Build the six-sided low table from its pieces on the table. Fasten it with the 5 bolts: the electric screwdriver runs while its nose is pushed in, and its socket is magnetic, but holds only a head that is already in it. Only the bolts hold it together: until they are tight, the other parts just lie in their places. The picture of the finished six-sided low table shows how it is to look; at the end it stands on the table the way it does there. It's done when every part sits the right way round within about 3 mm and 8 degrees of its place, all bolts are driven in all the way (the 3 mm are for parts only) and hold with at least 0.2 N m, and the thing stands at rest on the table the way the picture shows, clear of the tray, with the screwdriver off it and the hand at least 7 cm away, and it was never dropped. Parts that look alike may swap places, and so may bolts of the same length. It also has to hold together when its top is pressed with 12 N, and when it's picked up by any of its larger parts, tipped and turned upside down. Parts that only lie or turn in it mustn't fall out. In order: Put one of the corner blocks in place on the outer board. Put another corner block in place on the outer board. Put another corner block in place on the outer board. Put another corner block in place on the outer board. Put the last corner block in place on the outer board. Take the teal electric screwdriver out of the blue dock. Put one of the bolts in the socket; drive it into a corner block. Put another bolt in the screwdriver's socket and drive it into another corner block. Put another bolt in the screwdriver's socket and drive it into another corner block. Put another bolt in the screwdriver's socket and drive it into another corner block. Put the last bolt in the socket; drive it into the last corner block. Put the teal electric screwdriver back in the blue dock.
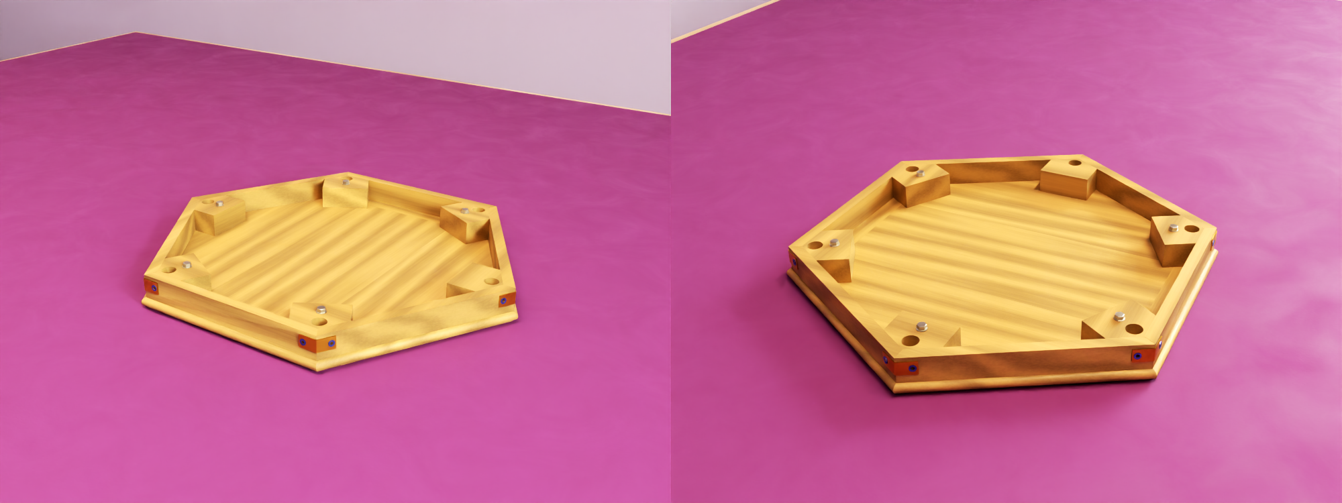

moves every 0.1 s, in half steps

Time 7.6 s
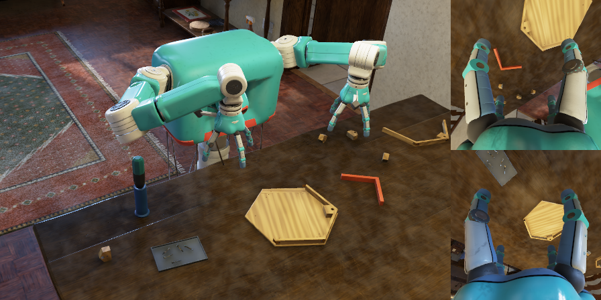C536 R505700521500600500586500552126t500427623i572500623m500572623r428500623e439676518 L595697559500600500415500448126t500573623i573500623m500427623r427500623e621670621

R499498502 L499498502
hold
hold
L499496502
hold
hold
hold
R499496502
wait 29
R499490502 L499490502
R498476504e494470504 L498476504e497482501
R498462504e490448506 L496460503e497466501
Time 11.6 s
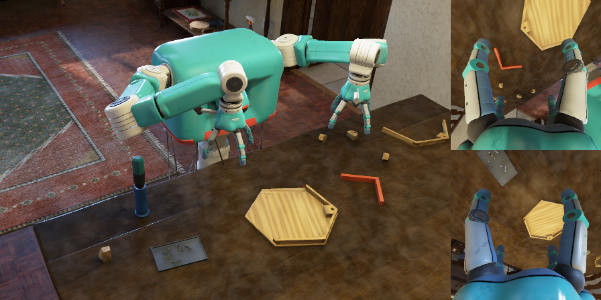C536 R505697521500600500586500552126t500427623i572500623m500572623r428500623e438673518 L595694559500600500415500448126t500573623i573500623m500427623r427500623e621668621

R498456504e492444507 L496456503e497460501
R499464502e494456504 L499464502
R500478500 L500480500
R500492500 L500494500
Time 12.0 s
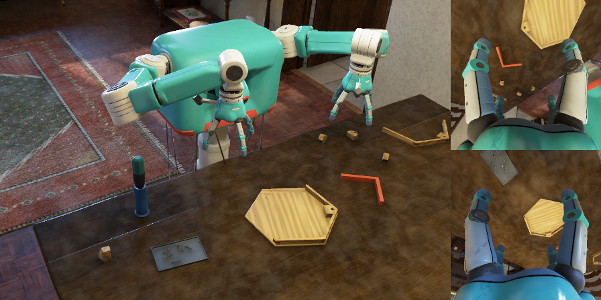C536 R505691521500600500586500552126t500427623i572500623m500572623r428500623e437663519 L595688559500600500415500448126t500573623i573500623m500427623r427500623e620661621

hold
hold
hold
hold
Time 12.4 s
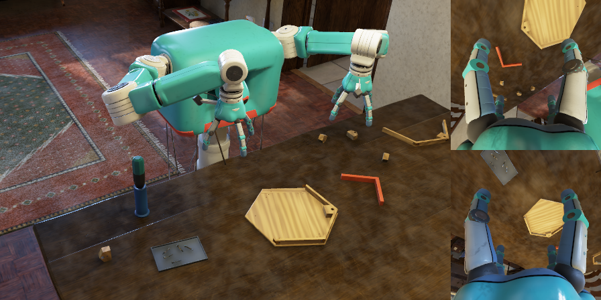C536 R505691521500600500586500552126t500427623i572500623m500572623r428500623e437664519 L595688559500600500415500448126t500573623i573500623m500427623r427500623e620661621

E505499
E524497
E554493
E588489
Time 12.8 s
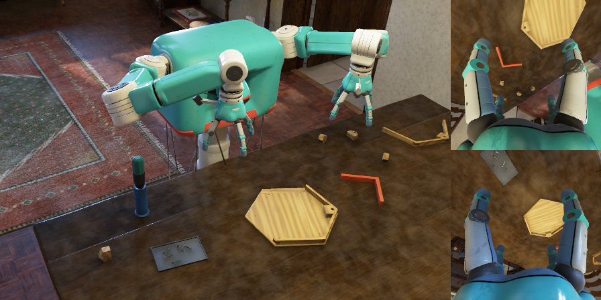C536 R505691521500600500586500552126t500427623i572500623m500572623r428500623e437664519 L595688559500600500415500448126t500573623i573500623m500427623r427500623e620661621

E615486
E631484
E633483
E621485
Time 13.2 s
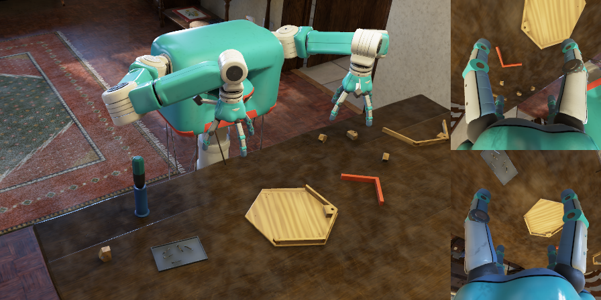C536 R505691521500600500586500552126t500427623i572500623m500572623r428500623e437664519 L595688559500600500415500448126t500573623i573500623m500427623r427500623e620661621

E595488
E560493
hold
hold
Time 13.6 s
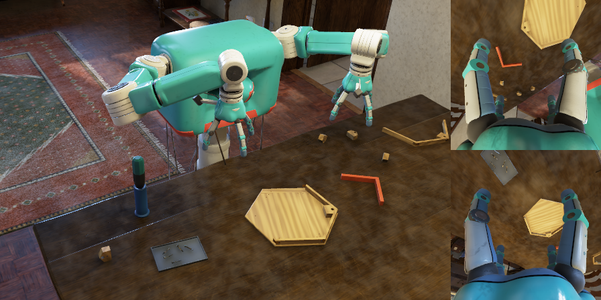C536 R505691521500600500586500552126t500427623i572500623m500572623r428500623e437664519 L595688559500600500415500448126t500573623i573500623m500427623r427500623e620661621

hold
hold
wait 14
E496500
E480500
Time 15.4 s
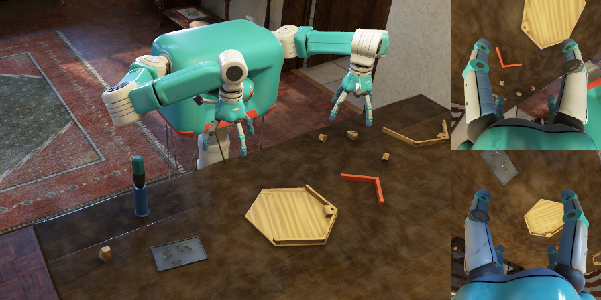C536 R505691521500600500586500552126t500427623i572500623m500572623r428500623e437664519 L595688559500600500415500448126t500573623i573500623m500427623r427500623e620661621

E454500
E424500
E396500
E371500
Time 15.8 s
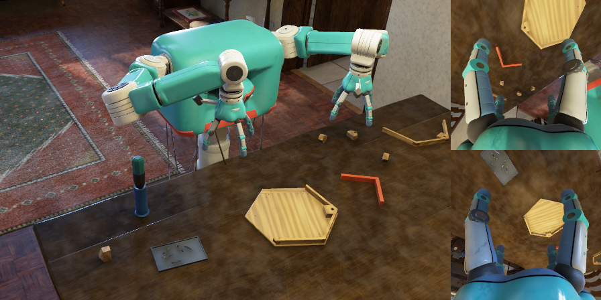C536 R505691521500600500586500552126t500427623i572500623m500572623r428500623e437664519 L595688559500600500415500448126t500573623i573500623m500427623r427500623e620661621

E353500
E340500
E336500
E339500
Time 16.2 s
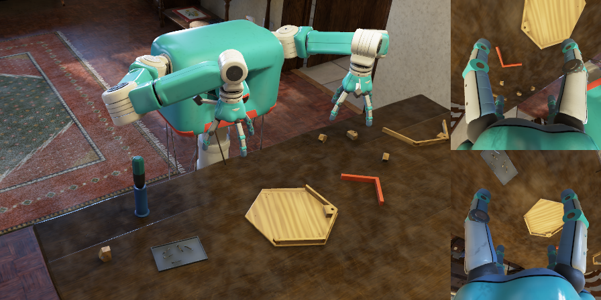C536 R505691521500600500586500552126t500427623i572500623m500572623r428500623e437664519 L595688559500600500415500448126t500573623i573500623m500427623r427500623e620661621

E349500
E366500
E390500
E419500
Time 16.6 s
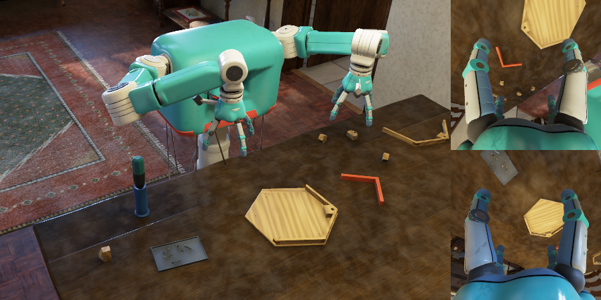C536 R505691521500600500586500552126t500427623i572500623m500572623r428500623e437664519 L595688559500600500415500448126t500573623i573500623m500427623r427500623e620661621

E450500
hold
hold
hold
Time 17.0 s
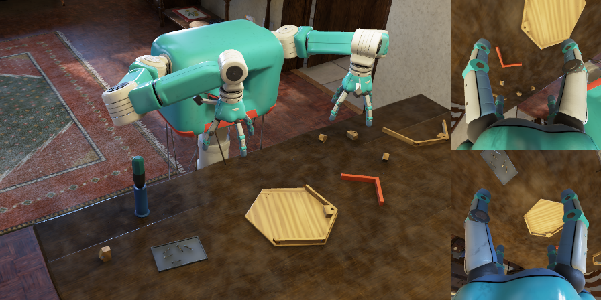C536 R505691521500600500586500552126t500427623i572500623m500572623r428500623e437664519 L595688559500600500415500448126t500573623i573500623m500427623r427500623e620661621

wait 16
E502500
E518500
E547500
E581500
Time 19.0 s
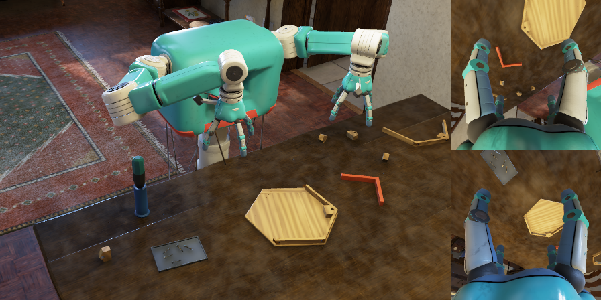C536 R505691521500600500586500552126t500427623i572500623m500572623r428500623e437664519 L595688559500600500415500448126t500573623i573500623m500427623r427500623e620661621

E609500
E626500
E627500
E613500
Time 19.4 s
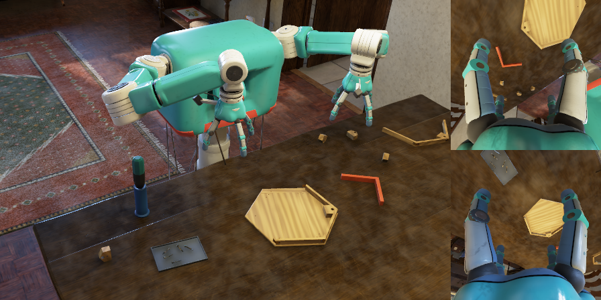C536 R505691521500600500586500552126t500427623i572500623m500572623r428500623e437664519 L595688559500600500415500448126t500573623i573500623m500427623r427500623e620661621

E584500
E549500
hold
hold
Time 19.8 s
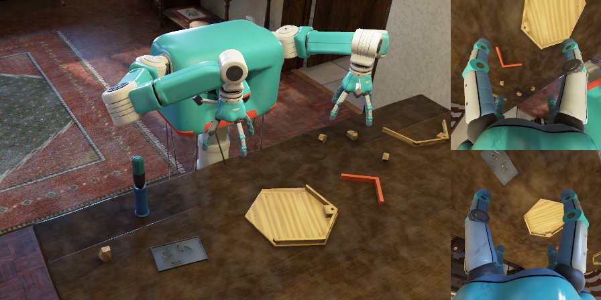C536 R505691521500600500586500552126t500427623i572500623m500572623r428500623e437664519 L595688559500600500415500448126t500573623i573500623m500427623r427500623e620661621

hold
hold
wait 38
B499500500
B490500500
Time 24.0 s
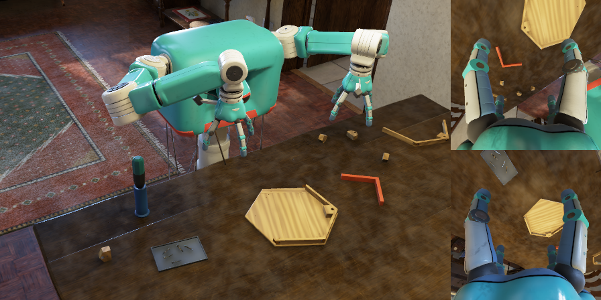C536 R505691521500600500586500552126t500427623i572500623m500572623r428500623e437664519 L595688559500600501415500448126t500573623i573500623m500427623r427500623e620661621

B476500500
B463500500
B456500500
B457500500
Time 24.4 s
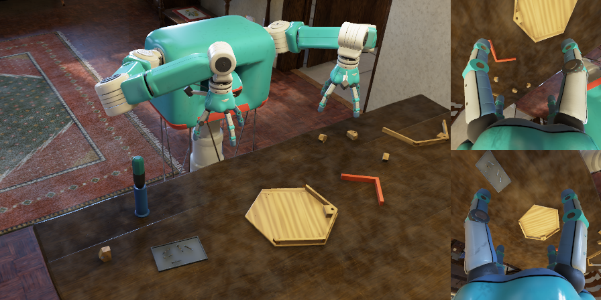C536 R496690534500600500586500552126t500427623i572500623m500572623r428500623e429664532 L587687572500600500415500448126t500573623i573500623m500427623r427500623e612661634

B464500500
B478500500
B492500502
R509500496500498500500 L507498500500498500500 B498500510
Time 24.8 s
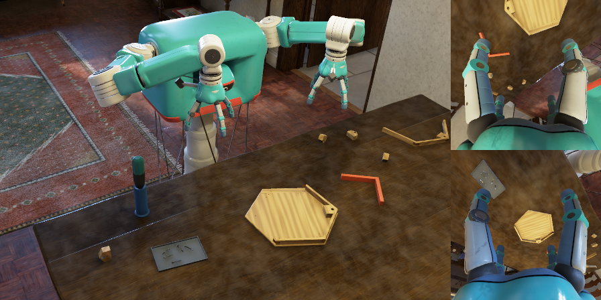C536 R491690543500600500586500552126t500427623i572500623m500572623r428500623e424664540 L582688580500600500415500448126t500573623i573500623m500427623r427500623e607661642

R522498499500496500500 L515498514500496500500 B499500523
R533494511500492500500 L522494537500492500500 B499501536
R541494515500490500500 L525494545500490500500 B499502545
R542498510500490500500 L527498538500490500500 B499503554
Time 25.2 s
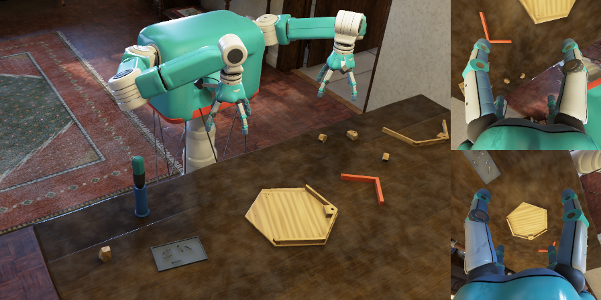C536 R508690546500600500577500564126t500427623i572500623m500572623r428500623e442664536 L592688596500600500423500436126t500573623i573500623m500427623r427500623e611661660

R540498510500492500500 L525500536500492500500 B499505563
R536496516498492499500 L520496539500492500500 B499507570
R529496518499494499500 L514496535500494500500 B499509571
R521498516500496500500 L511496526500496500500 B499512573
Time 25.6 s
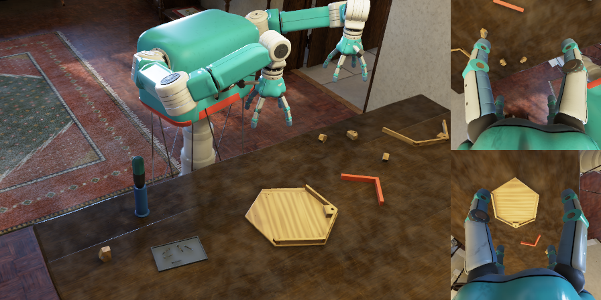C536 R533691554500600500560500580126t500427623i572500623m500572623r428500623e473663532 L604688623500600500440500420126t500573623i573500623m500427623r427500623e608662693

R516498512 L510498520 B499515575
R511496514500498500500 L508496519500498500500 B499517575
R505496514 L505496514 B500520572
R501498509 L502496506 B501523569
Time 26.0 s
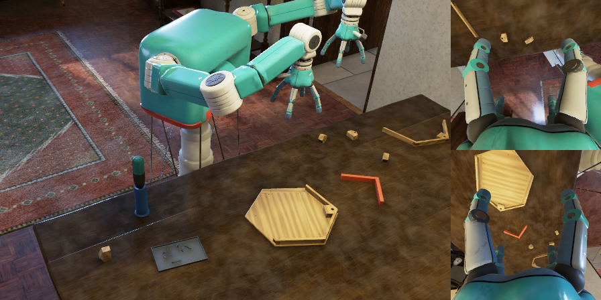C536 R558690573500600500537500593126t500427623i572500623m500572623r428500623e503663535 L608688657500600500463500407126t500573623i573500623m500427623r427500623e596662723

R497498504500502500500 L505498497500502500500 B502525558
R487498491500506500500 L506498484500506500500 B503527546
R477496482499510498500 L505496470500510500500 B503529534
R474496476500510500500 L506496459500510500500 B502531518
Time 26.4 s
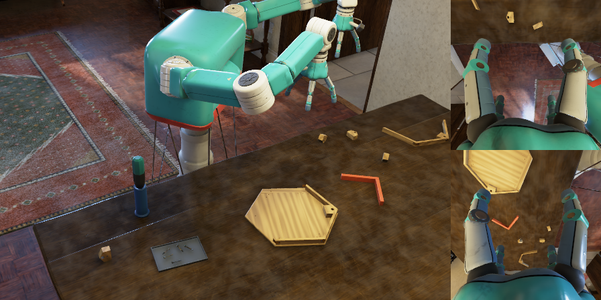C536 R569691584500600500526500597126t500427623i572500623m500572623r428500623e521663536 L609688674500600500474500403126t500573623i573500623m500427623r427500623e585662736

R471496472500512500500 L504496456502510499500 B501532512
R471496478500510500500 L499494466502510499500 B504533508
R480496490500506500500 L499496479500506500500 B515533506
R491498490500504500500 L509502481498506501500 B531533490
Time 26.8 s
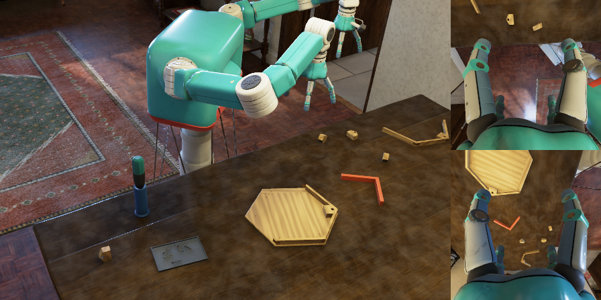C536 R568690582501600500527500596126t500427623i572500623m500572623r428500623e525663533 L609687672500600501473501404126t500573623i573500623m500427623r427500623e585662733

R492502473501508502500 L516504462500508500500 B542532482
R488504466501508502500 L510500457500508500500 B545531479
R482496482500504500500 L498494473500506500500 B540530478
R480490495499502498500 L491490490 B529530477
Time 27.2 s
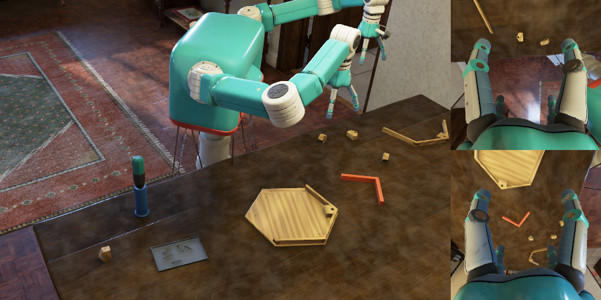C536 R586691573500600500531500595126t500427623i572500623m500572623r428500623e539663524 L630688661499600500469500405126t500573623i573500623m500427623r427500623e603662723

R486494496500502500500 L491496492
R490496495500502500500 L494496493
R493494498499500498500 L489494499
R515498518500494500500 L497496528500494500500
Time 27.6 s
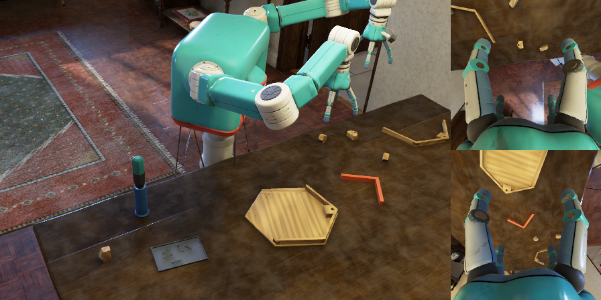C536 R583690568501600500536500593126t500427623i572500623m500572623r428500623e535663521 L632687653500600500464500407126t500573623i573500623m500427623r427500623e609661716

R527500523500492500500 L501502535500492500500
R515498512500494500500 L497498522
L492494507500498500500
hold
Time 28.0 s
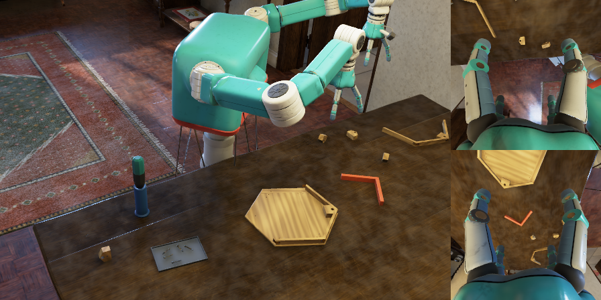C536 R587691571500600500532500595126t500427623i572500623m500572623r428500623e539663524 L632688659500600500468500405126t500573623i573500623m500427623r427500623e608662721

hold
hold
B500500500
hold
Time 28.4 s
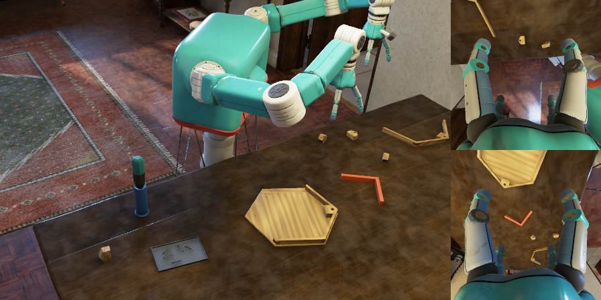C536 R587691571500600500532500595126t500427623i572500623m500572623r428500623e539663524 L632688659499600501469500405126t500573623i573500623m500427623r427500623e608662721

R496496501
L499498498
hold
hold
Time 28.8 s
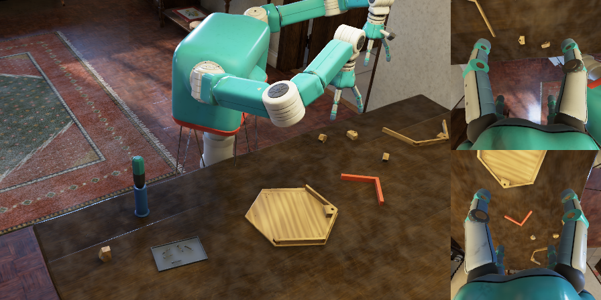C536 R587691571500600500531500595126t500427623i572500623m500572623r428500623e539663524 L632688659500600501469500405126t500573623i573500623m500427623r427500623e608662721

hold
hold
hold
hold
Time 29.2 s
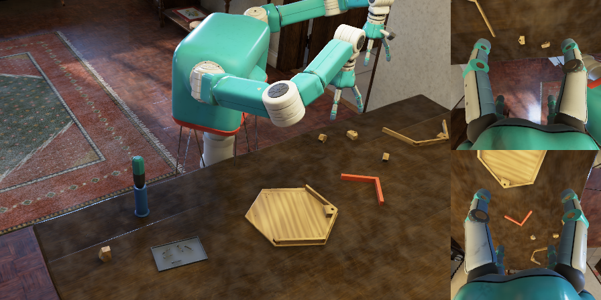C536 R587691571500600500531500595126t500427623i572500623m500572623r428500623e539663524 L632688659500600501469500405126t500573623i573500623m500427623r427500623e608662721

hold
hold
hold
hold
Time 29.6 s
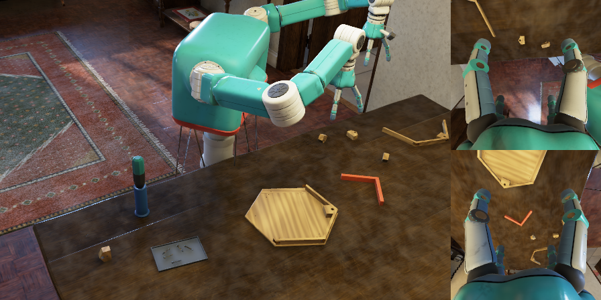C536 R587691571500600500531500595126t500427623i572500623m500572623r428500623e539663524 L632688659500600500469500405126t500573623i573500623m500427623r427500623e608662721

hold
hold
hold
hold
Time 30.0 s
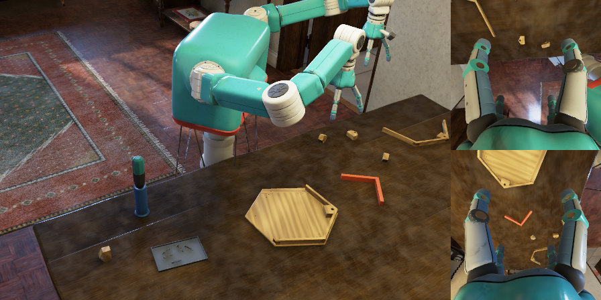C536 R587691571500600500532500595126t500427623i572500623m500572623r428500623e539663524 L632688659500600500469500405126t500573623i573500623m500427623r427500623e608662721

hold
hold
hold
hold
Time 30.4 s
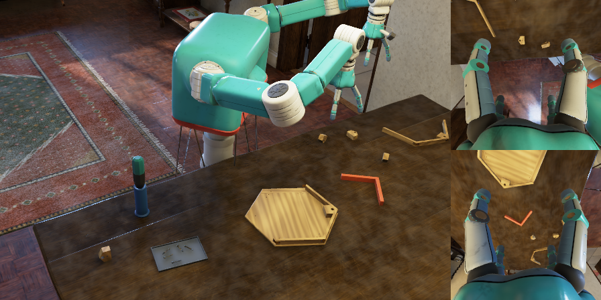C536 R587691571500600500532500595126t500427623i572500623m500572623r428500623e539663524 L632688659500600500469500405126t500573623i573500623m500427623r427500623e608662721

hold
L499496503
hold
hold
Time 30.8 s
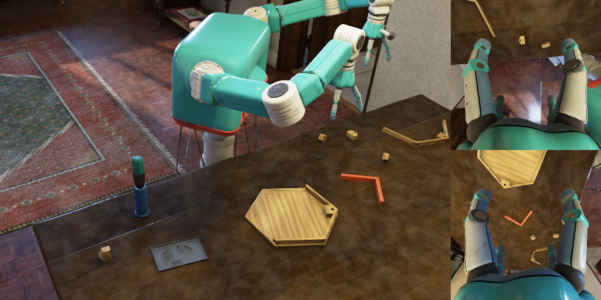C536 R587691571500600500532500595126t500427623i572500623m500572623r428500623e539663524 L632688659500600501469500405126t500573623i573500623m500427623r427500623e608662721

hold
hold
hold
hold
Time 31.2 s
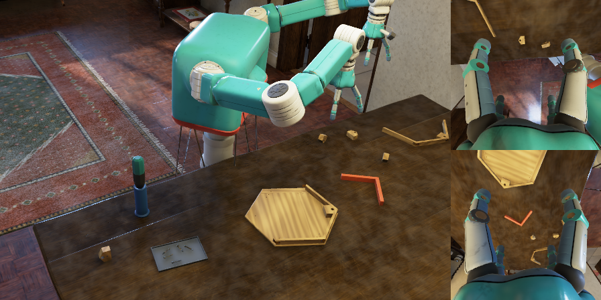C536 R587691571500600500532500595126t500427623i572500623m500572623r428500623e539663524 L632688659500600500469500405126t500573623i573500623m500427623r427500623e608662721

hold
hold
hold
hold
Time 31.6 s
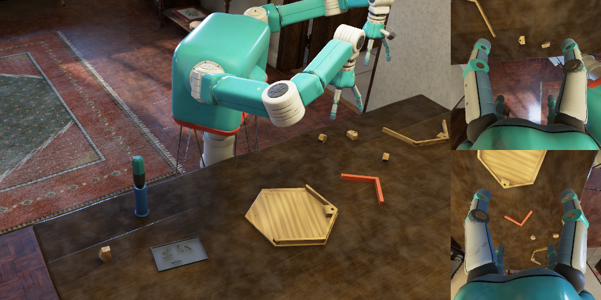C536 R587691571500600500532500595126t500427623i572500623m500572623r428500623e539663524 L632688659500600500469500405126t500573623i573500623m500427623r427500623e608662721

hold
hold
hold
hold
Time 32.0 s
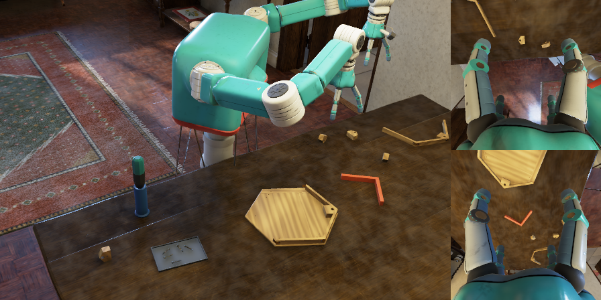C536 R587691571500600500532500595126t500427623i572500623m500572623r428500623e539663524 L632688659500600500469500405126t500573623i573500623m500427623r427500623e608662721

hold
hold
hold
hold
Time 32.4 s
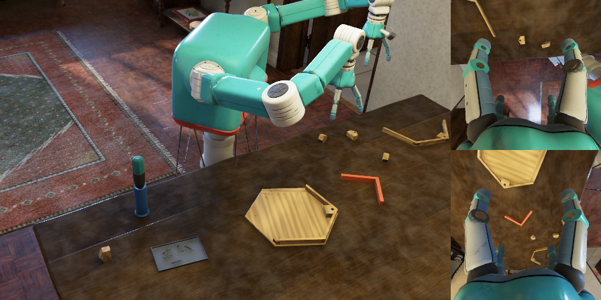C536 R587691571500600500532500595126t500427623i572500623m500572623r428500623e539663524 L632688659500600500469500405126t500573623i573500623m500427623r427500623e608662721

hold
hold
hold
hold
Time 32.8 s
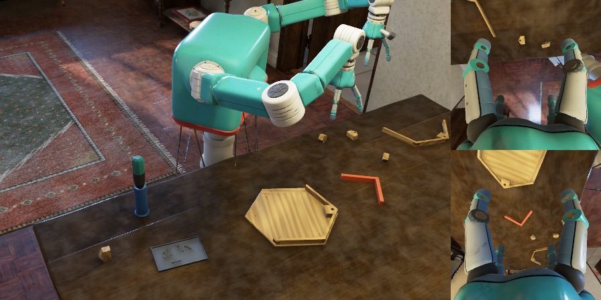C536 R587691571500600500532500595126t500427623i572500623m500572623r428500623e539663524 L632688659500600500469500405126t500573623i573500623m500427623r427500623e608662721

hold
hold
hold
hold
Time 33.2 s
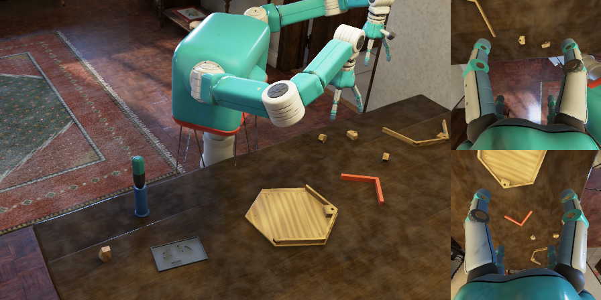C536 R587691571500600500532500595126t500427623i572500623m500572623r428500623e539663524 L632688659500600500469500405126t500573623i573500623m500427623r427500623e608662721

hold
hold
hold
hold
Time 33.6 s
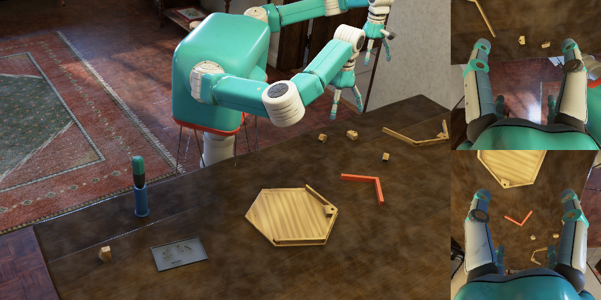C536 R587691571500600500532500595126t500427623i572500623m500572623r428500623e539663524 L632688659500600500469500405126t500573623i573500623m500427623r427500623e608662721

hold
hold
hold
hold
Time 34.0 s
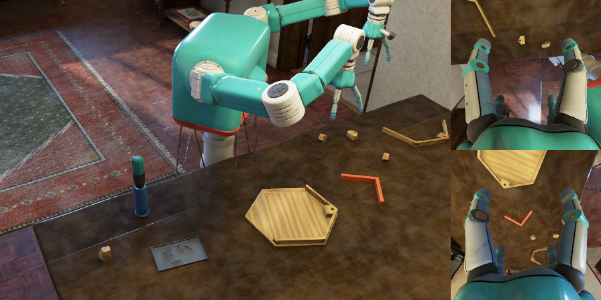C536 R587691571500600500532500595126t500427623i572500623m500572623r428500623e539663524 L632688659500600500469500405126t500573623i573500623m500427623r427500623e608662721

hold
hold
hold
hold
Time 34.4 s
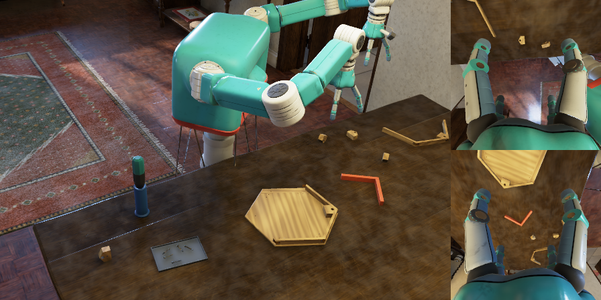C536 R587691571500600500532500595126t500427623i572500623m500572623r428500623e539663524 L632688659500600500469500405126t500573623i573500623m500427623r427500623e608662721

hold
hold
hold
hold
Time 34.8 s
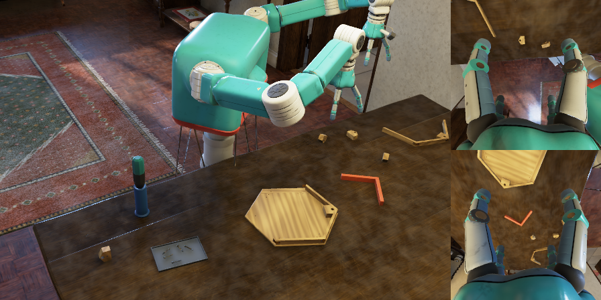C536 R587691571500600500532500595126t500427623i572500623m500572623r428500623e539663524 L632688659500600500469500405126t500573623i573500623m500427623r427500623e608662721

hold
hold
hold
hold
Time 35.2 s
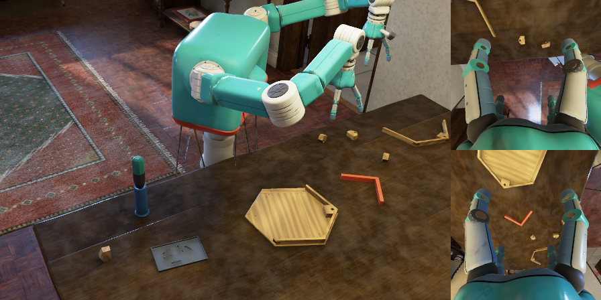C536 R587691571500600500532500595126t500427623i572500623m500572623r428500623e539663524 L632688659500600500469500405126t500573623i573500623m500427623r427500623e608662721

hold
hold
hold
hold
